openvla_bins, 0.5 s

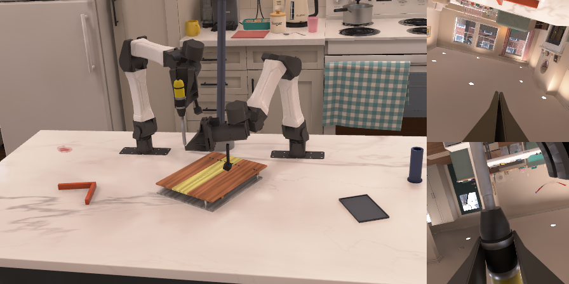R -101 -117 1791, -20 54 -82, 97 1 -23, 32. L -80 20 1839, -98 8 18, -13 42 -90, 1. Camera 1634, -6 -92 -38

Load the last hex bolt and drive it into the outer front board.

129 128 128 128 127 130 93 128 129 128 121 131 132 0
